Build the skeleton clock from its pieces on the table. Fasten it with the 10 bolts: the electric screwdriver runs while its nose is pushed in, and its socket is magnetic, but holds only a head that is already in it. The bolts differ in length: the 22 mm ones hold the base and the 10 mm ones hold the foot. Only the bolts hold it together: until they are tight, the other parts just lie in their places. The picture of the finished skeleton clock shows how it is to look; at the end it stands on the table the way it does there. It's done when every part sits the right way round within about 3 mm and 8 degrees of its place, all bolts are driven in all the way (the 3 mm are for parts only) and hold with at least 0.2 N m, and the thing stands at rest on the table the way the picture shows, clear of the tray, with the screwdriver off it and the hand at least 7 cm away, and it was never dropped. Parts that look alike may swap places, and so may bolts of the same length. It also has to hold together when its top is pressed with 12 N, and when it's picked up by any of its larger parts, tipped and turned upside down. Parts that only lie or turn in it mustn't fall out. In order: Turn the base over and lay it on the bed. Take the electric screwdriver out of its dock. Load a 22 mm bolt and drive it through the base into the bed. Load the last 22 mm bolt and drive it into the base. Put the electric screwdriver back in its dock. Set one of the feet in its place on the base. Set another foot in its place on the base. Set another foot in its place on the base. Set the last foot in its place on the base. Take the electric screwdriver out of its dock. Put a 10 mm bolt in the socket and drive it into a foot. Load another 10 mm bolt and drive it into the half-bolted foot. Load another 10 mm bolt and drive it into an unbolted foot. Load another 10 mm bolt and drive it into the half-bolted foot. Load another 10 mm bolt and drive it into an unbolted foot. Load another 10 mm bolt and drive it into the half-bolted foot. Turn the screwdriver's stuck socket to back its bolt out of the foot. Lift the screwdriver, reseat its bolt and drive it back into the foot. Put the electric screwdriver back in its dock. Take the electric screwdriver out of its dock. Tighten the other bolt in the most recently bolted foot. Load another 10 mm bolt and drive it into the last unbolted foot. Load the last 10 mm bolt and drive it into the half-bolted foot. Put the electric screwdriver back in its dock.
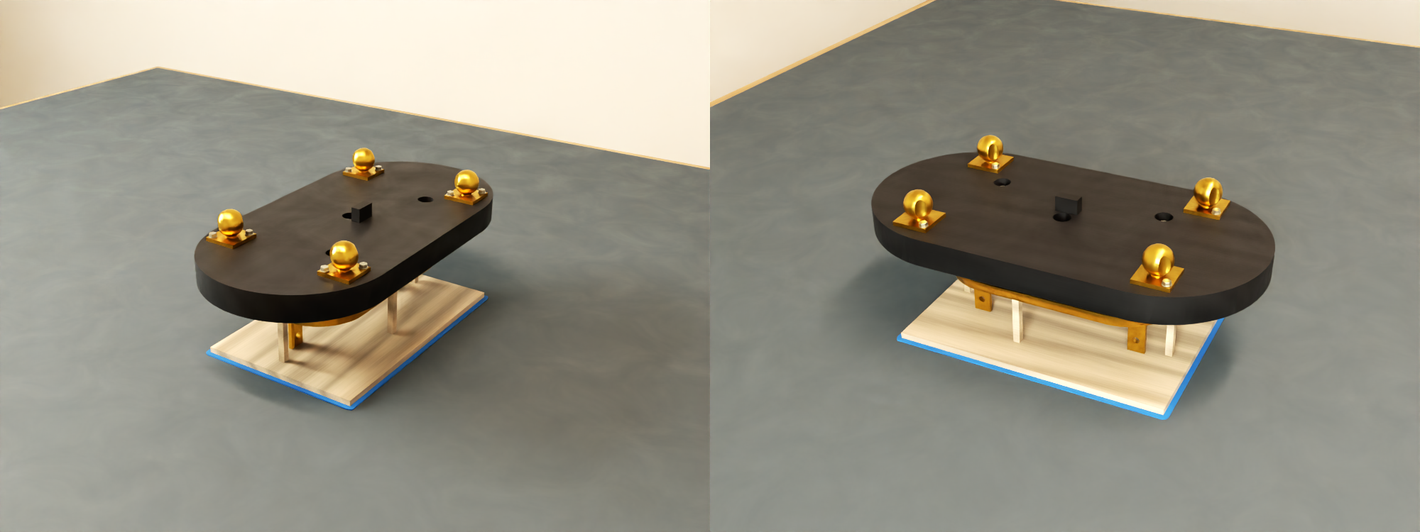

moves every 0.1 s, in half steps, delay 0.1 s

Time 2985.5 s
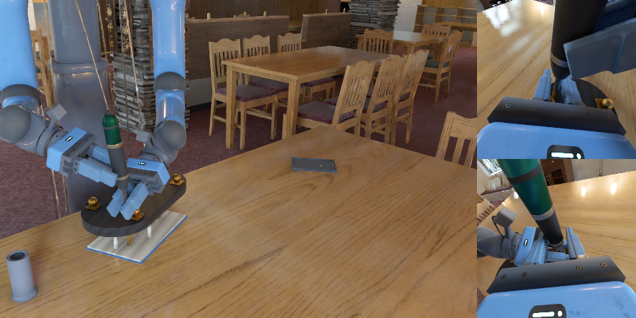C523 R445588449591536482475516405038e360574533 L443608444463543417410507544024e453572571

R499504494500500502500 L492500503504530501500
L492500503505532503500
R501502494500500502500 L494500503505532503500
R501502496 L495502505505532503500
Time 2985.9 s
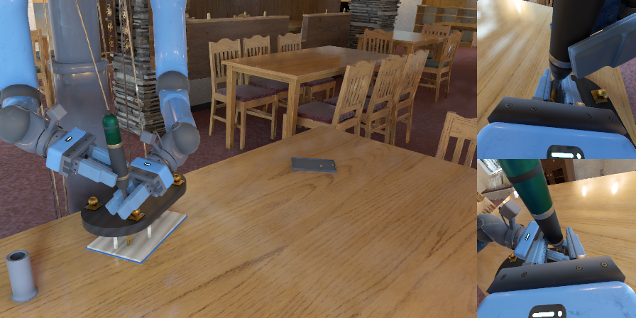C523 R445588449591537483475516404038e360574532 L441608446445543429422504563024e456571565

R501502496500500500500 L495502505505532503500
L495502505505532503500
L495500505505532503500
R499502494500502502500 L495500505504532501500
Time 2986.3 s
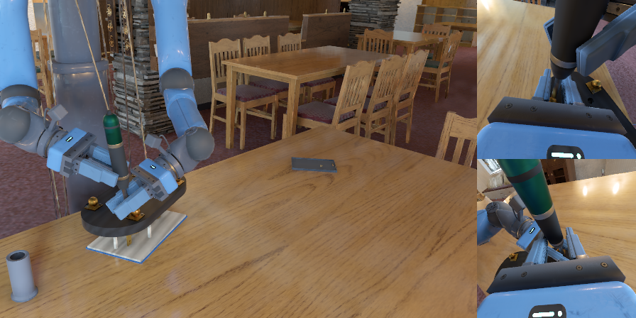C523 R445588449592536483476516404038e361574532 L440608447428543445440501580024e460567555

L495500507504532501500
L497500507505530503500
L498500502502520502500
hold
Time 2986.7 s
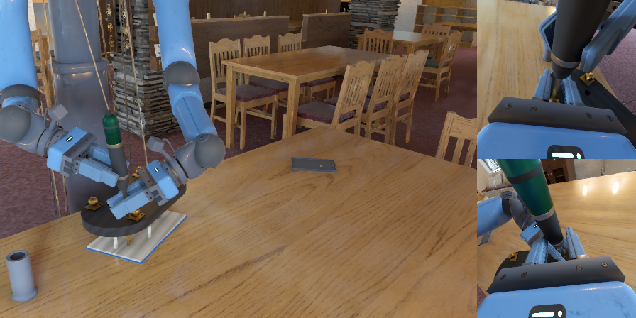C523 R445588449591537483476516404038e361574532 L439608448417543464459498591024e465560543

hold
L498500500502500500476
hold
hold
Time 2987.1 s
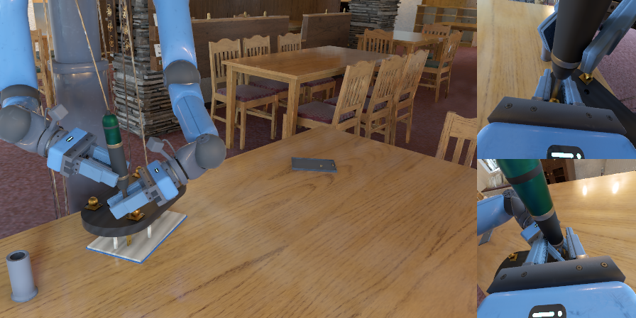C523 R445589449591537483476516404037e361574532 L439608449417543465460498592024e465559541

hold
hold
hold
hold
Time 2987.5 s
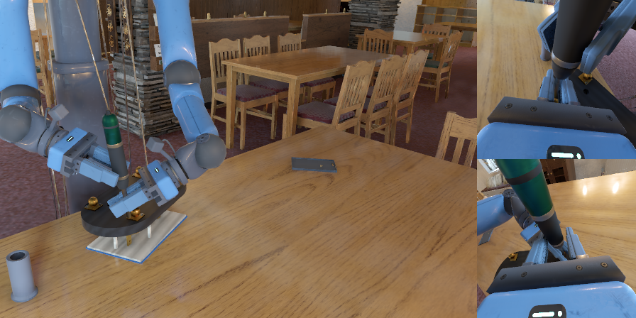C523 R445589449591537483476516404037e361574532 L439608449417543466460497592014e465559541

hold
hold
hold
hold
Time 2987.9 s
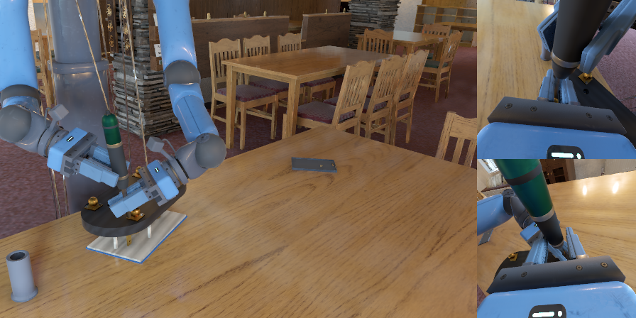C523 R445589449591537483476516404037e361574532 L439608449417544465460497592014e465559542

hold
hold
hold
L499502494498496500500
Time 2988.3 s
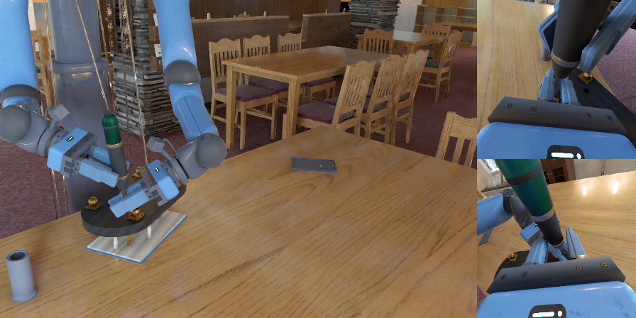C523 R445589449591537483476516404037e361574532 L439608449417544465460497592014e465559542

R497502492504500499500 L499502494498490500500
L499502492498486498500
R497500494500502500500 L499502492498486498500
R499500496498502500500 L499500492496484501500
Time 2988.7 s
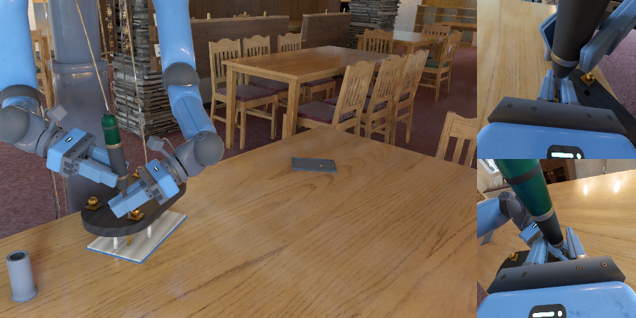C523 R445589449592537484476517404038e361574532 L439608448420544459453498588014e464561545

R500500498496502501500 L499500492496484501500
R499500496 L499502492498484498500
R499500492502500500500 L501502492498484498500
R498500490506500499500 L501502492498484500500
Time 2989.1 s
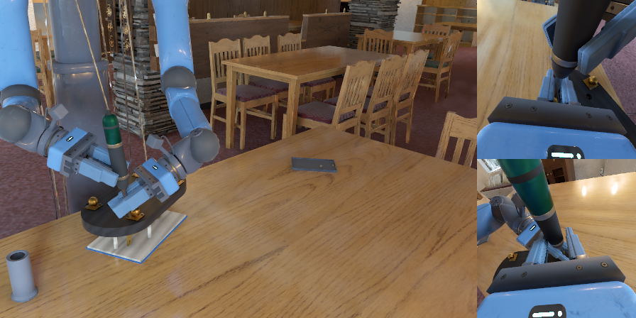C523 R445588449591537483476515404037e361574532 L440608448426544449443499582014e462565551

R498500490506502499500 L500502490498484498500
L500502490496484499500
R497500494500502500500 L500500490496484499500
R499500494498502500500 L500500490498484498500
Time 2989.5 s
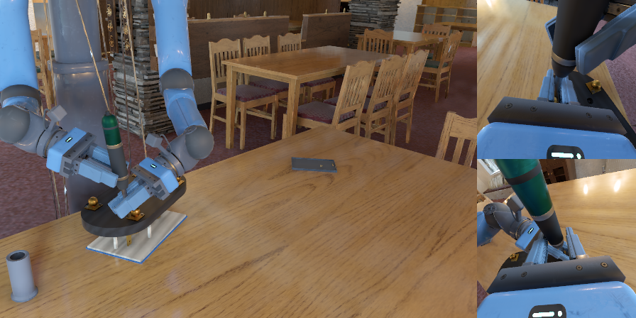C523 R445589449591537484476518405037e361574531 L441608447433544440434500575014e460567556

R501500496496502501500 L500500490496484499500
L498500490496484499500
R499500492502500500500 L498500488498484498500
R498502490506500499500 L498502488498484498500
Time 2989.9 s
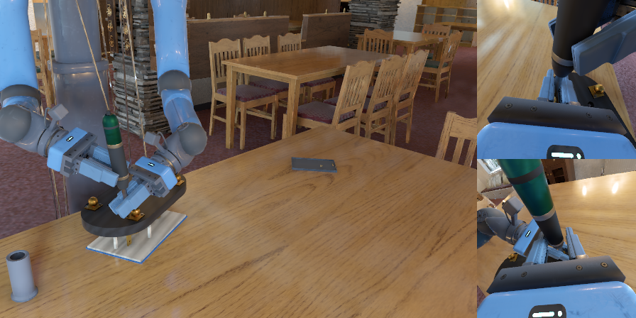C523 R445588449591537483476516404037e361574532 L441608446442545432425502566014e458570562

R499502492506500499500 L500502488496486499500
L500502488496486499500
R497502492500502500500 L500502488498484498500
R497502494 L500502488498484498500
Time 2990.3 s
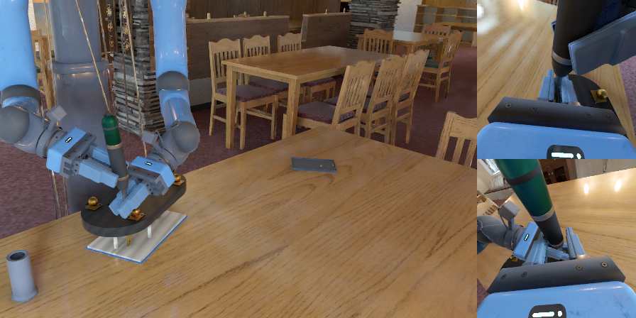C523 R445588449592537485476519405038e361574531 L442608446450545426418503557014e456571566

L502502488496484499500
R499502492 L502502488498484498500
L502502490498484498500
L502500490498488498500
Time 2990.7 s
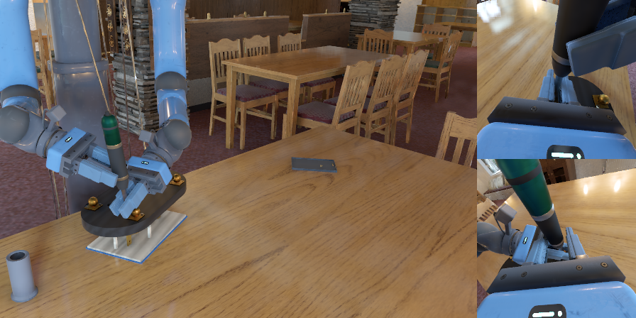C523 R445588449592537484476518405038e361574531 L443608445460544420411504546014e454572569

R497504492
hold
hold
L501500492500498498500
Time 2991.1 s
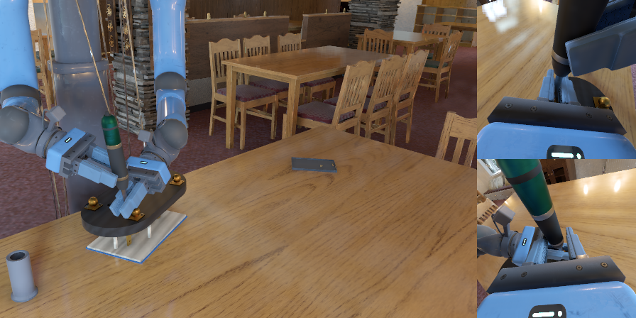C523 R445589449592537484476518405038e361574531 L443608445463544418410504543014e453572571

hold
hold
hold
hold
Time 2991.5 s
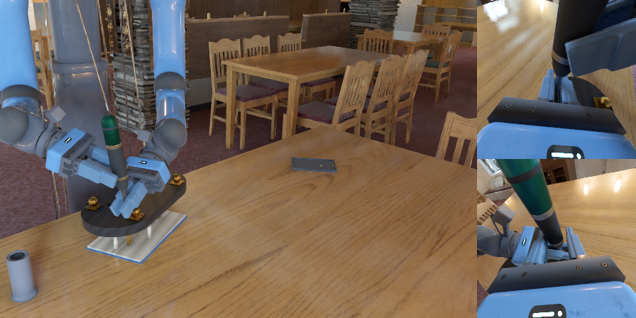C523 R445589449592537484476518405038e361574531 L443608445464544418409505542014e453572571

R499502492
hold
hold
hold
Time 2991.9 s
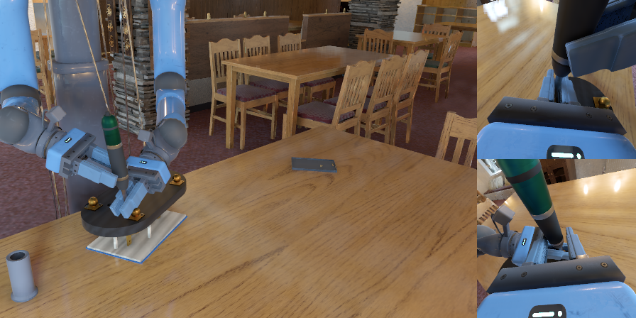C523 R445589449592537484476518405038e361574531 L443608445464544418409505542014e453572571

hold
hold
hold
hold
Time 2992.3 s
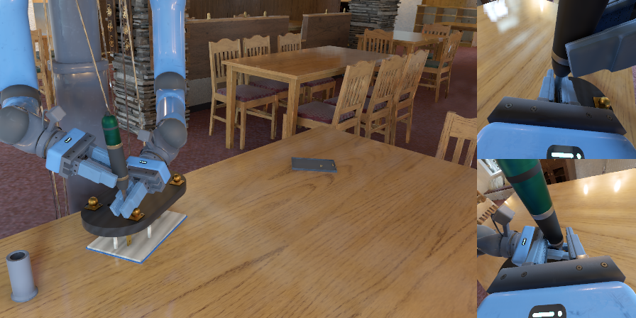C523 R445589449592537484476518405038e361574531 L443608445464545418409505542014e453572571

hold
hold
hold
hold
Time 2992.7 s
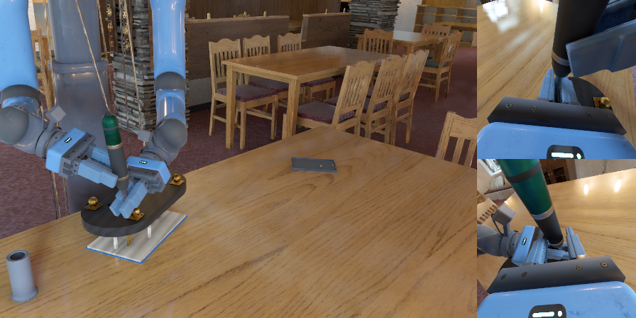C523 R445589449592537484476518405038e361574531 L443608445464545418409504542014e453572571

L499502492
hold
hold
hold
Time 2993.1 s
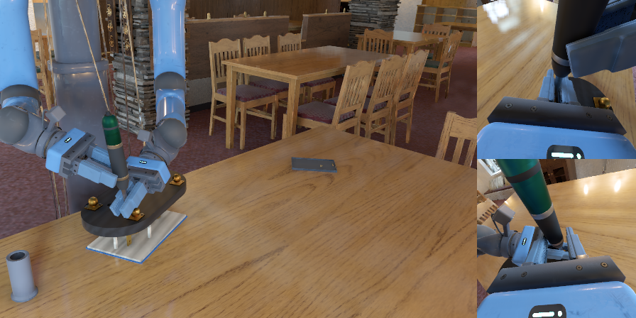C523 R445589449592537484476518405038e361574531 L443608445464544418410504542014e453572571

hold
hold
hold
hold
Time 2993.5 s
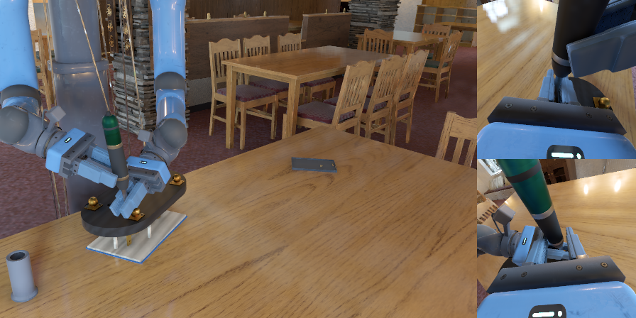C523 R445589449592537484476518405038e361574531 L443608445464544418409504542014e453572571

hold
hold
hold
hold
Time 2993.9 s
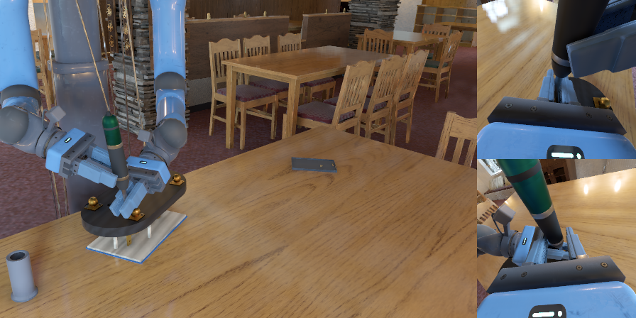C523 R445589449592537484476518405038e361574531 L443608445464544418409505542014e453572571

hold
hold
hold
hold
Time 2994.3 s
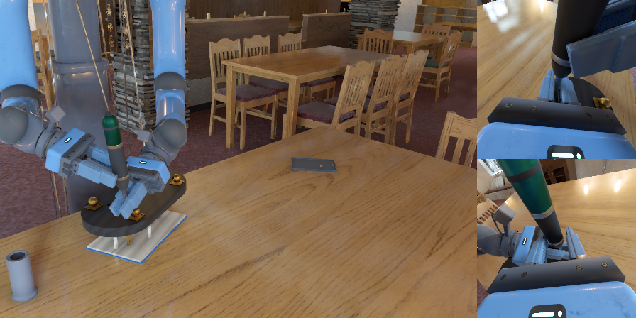C523 R445589449592537484476518405038e361574531 L443608445464544418409505542014e453572571

hold
hold
R501502492500500500500 L499502494498500500514
R501502492500496500500 L499502494498500500510
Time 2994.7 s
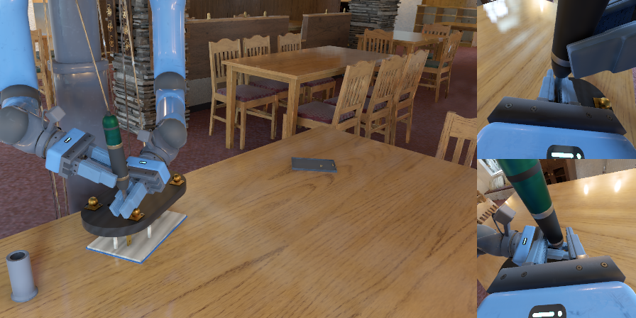C523 R445589449592537485477518405038e361574531 L443608445464544418409504542014e453572571

R501502492500494502500
R503502493498492502500
R503502493498492500500 L499502496500504498500
R501502494500492500500 L496502499502516500500
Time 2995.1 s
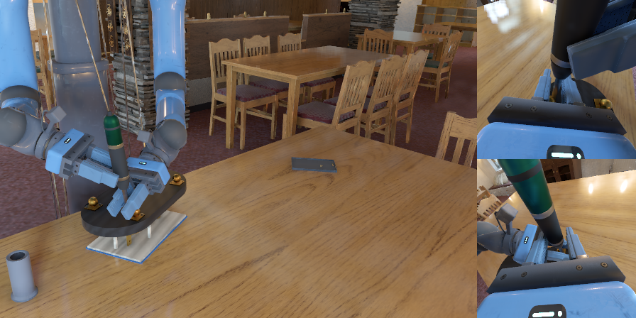C523 R445589449593537490483517403038e362574529 L443608444464544418410505542024e453572570

R503502493498490502500 L494502503503528504500
R503502495498490502500 L492502503503532506500
R501502496498492500500 L492502503503532504500
R501502496498492500500 L493502505505532503500
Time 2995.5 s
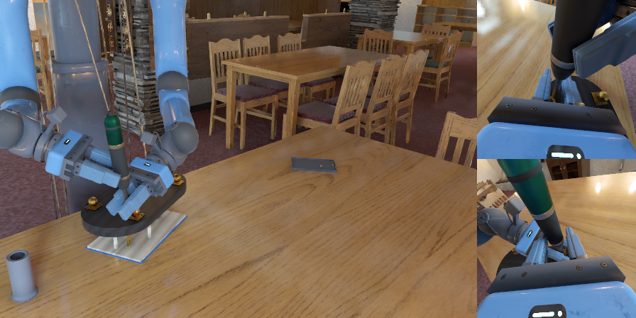C523 R446588449593537497491516402038e363574525 L442608445447544427420502560024e456571565

R503504495500492502500 L493500505505532503500
L495500505505532503500
L495500505505532503500
L495500505503532504500
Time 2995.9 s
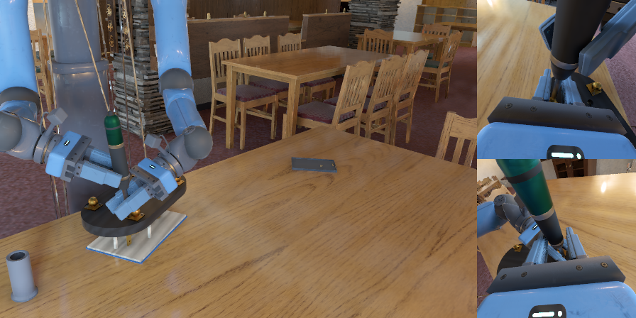C523 R446589449593537502495516401038e364574523 L440608446430544443436499577024e460567556

L495500507503532504500
L495500507505532503500
L497500505505528503500
hold
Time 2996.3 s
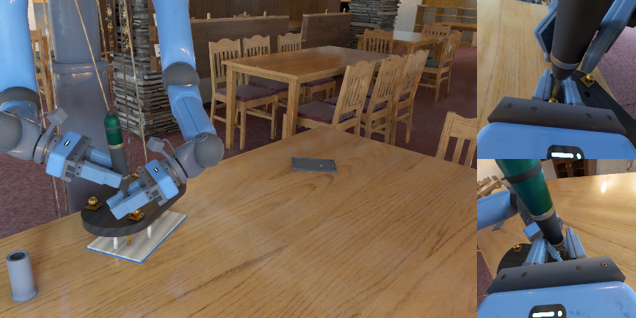C523 R446589449593537502495516401038e364574523 L439608448418543462456496590024e464561544

L500500500
R499502496
L500500498500500500476
hold
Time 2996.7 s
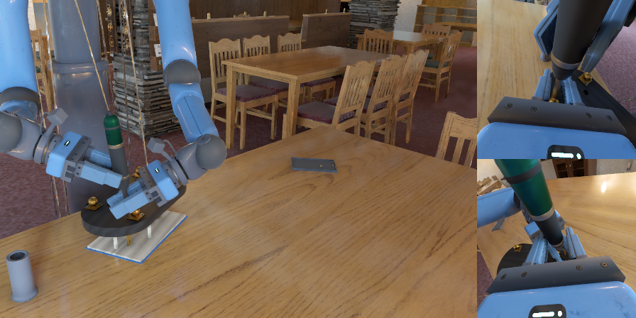C523 R446589449593537502495516401037e364574523 L439607448416543465460495591024e466559541

L502500498
hold
hold
hold
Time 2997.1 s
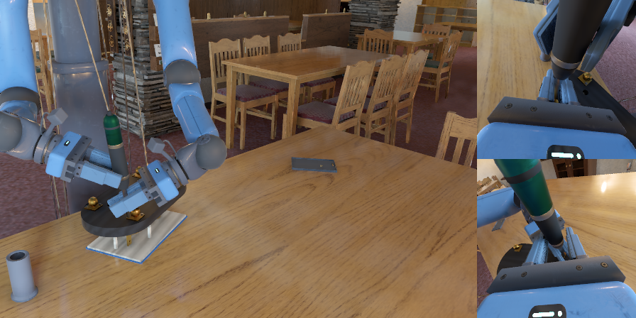C523 R446589449593537502495516401038e364574523 L439607449416543466460495591014e466559541

hold
L499500496500500500500
hold
hold
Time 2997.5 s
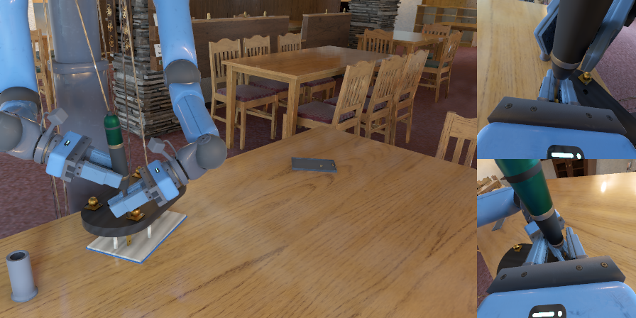C523 R446589449593537502495516401037e364574523 L439607449416543466460494592014e466559541

L499500496
hold
hold
hold
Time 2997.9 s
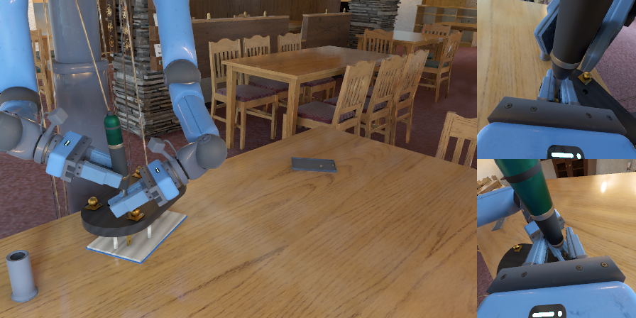C523 R446589449593537501495516401037e364574523 L439607449416543466460495592014e466559541

L499502494498496500500
R501502492504500499500 L499502492498490500500
L501502492498484500500
R499500494500502500500 L501502492498484500500
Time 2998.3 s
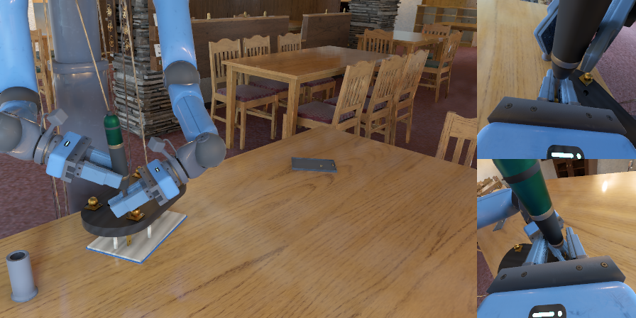C523 R446589449593537503496517402038e365574522 L439607448418543462456495589014e465560543

R499500496496502501500 L501502492498484498500
R500500498496502501500 L501500492498484498500
R499500496 L501500492498484500500
R499500494502500500500 L501502492498484500500
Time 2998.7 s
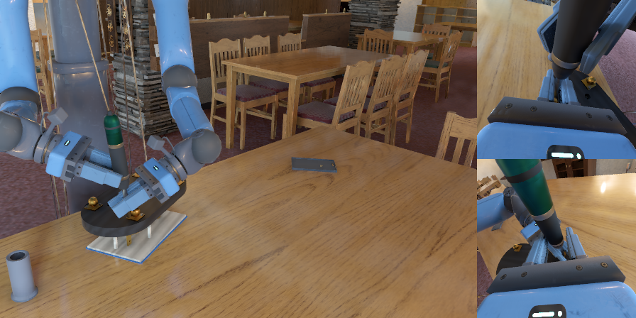C523 R446589449593537501495515401037e364574523 L440607448424544452445496584014e463564549

R499500492504500501500 L501502492498484498500
R500500490506502501500 L501502492498484498500
R501500492504502499500 L503502491498484498500
L503502493498484498500
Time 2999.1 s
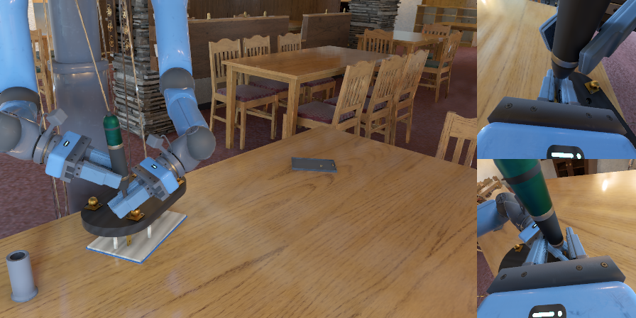C523 R446589449593537502495518402038e365574522 L440607447431544443435497576014e460567554

R499500496498502500500 L503502493498484498500
R500500498496502501500 L503502493498484498500
L503502491498484498500
R501500494502500500500 L501502492498484498500
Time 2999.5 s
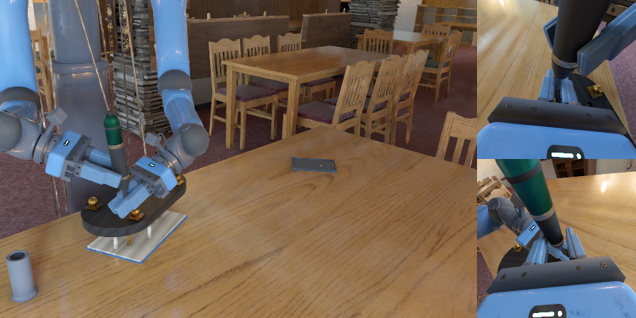C523 R446589449593537501495516401037e364574523 L441607446439545435426499568014e458569560

R501500492506500499500 L501502492498484500500
R500502490 L503502491500484498500
L503502491498484498500
R501500494 L503502491498484498500
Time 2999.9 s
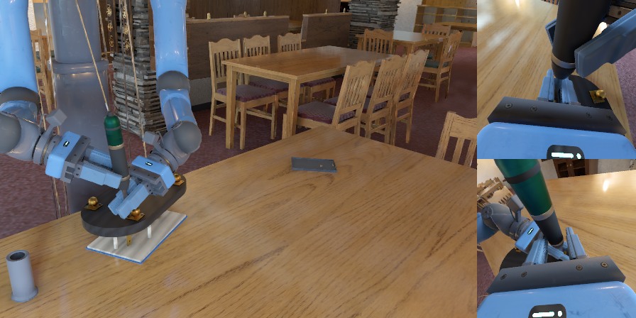C523 R446589449593537503496518402037e365574522 L442607445448545428419499558014e456570564

L501504494497486496500
R501500494 L503504493497484496500
L503504493498484498500
R503500491 L503502495498484498500
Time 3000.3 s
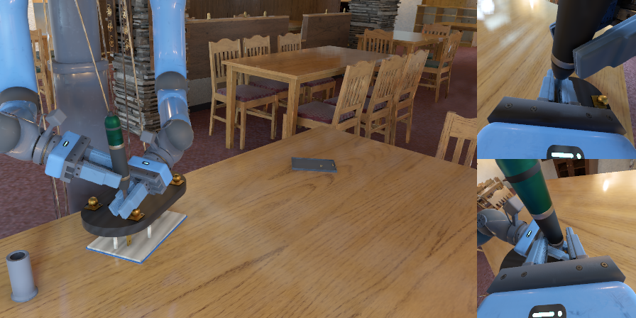C523 R446589449593537503496518402038e365574522 L443608445457545421412501548014e455572568

L503502495498488498500
hold
hold
hold
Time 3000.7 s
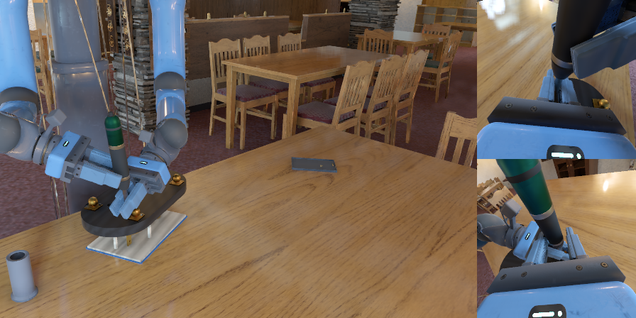C523 R446588449593536503496518402038e365574521 L443608445463545419409501542014e454572570

hold
hold
hold
hold
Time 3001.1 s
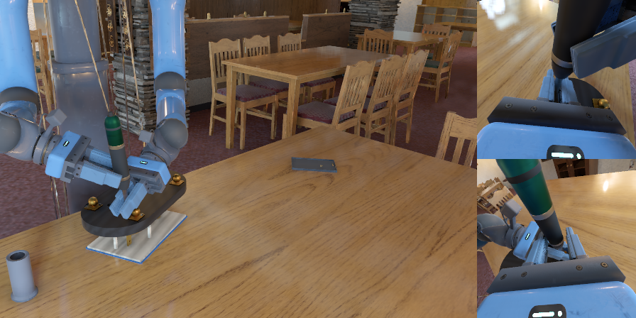C523 R446588449593536503496518402038e365574522 L443608445463545419409501542014e454572570

hold
hold
hold
hold
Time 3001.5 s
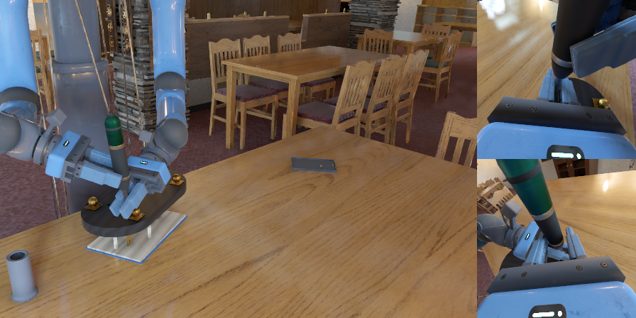C523 R446588449593536503496518402038e365574521 L443608445463545419409501542014e454572570

hold
hold
hold
hold
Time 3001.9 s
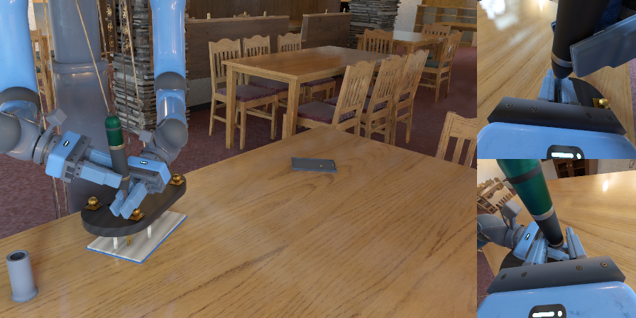C523 R446588449593536503496518402038e365574521 L443608445463545419409501542014e454572570

hold
hold
hold
hold
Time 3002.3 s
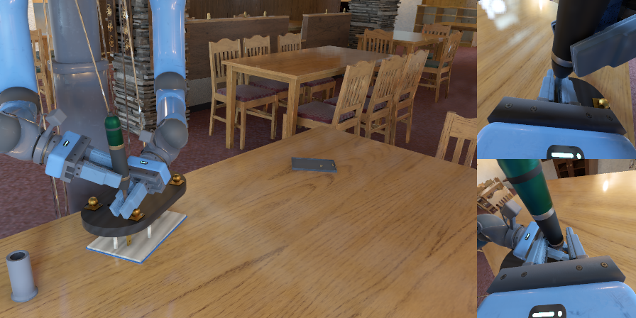C523 R446588449593536503496518402038e365574521 L443608445463545419409501542014e454572570

hold
hold
hold
hold
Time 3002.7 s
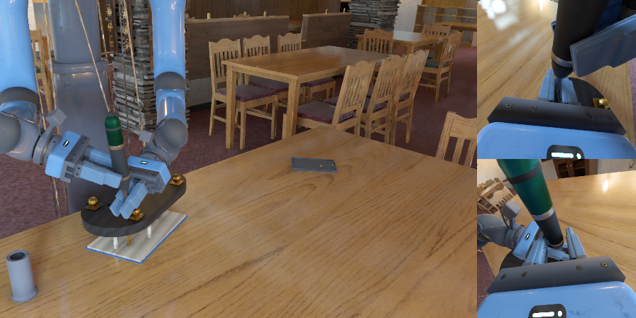C523 R446588449593536503496519402038e365574521 L443608445463545419409501542014e454572570

hold
hold
hold
hold
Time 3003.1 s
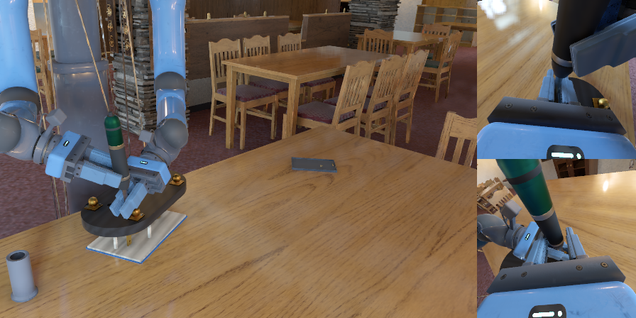C523 R446588449593536503496518402038e365574521 L443608445463545419409501542014e454572570

hold
hold
hold
hold
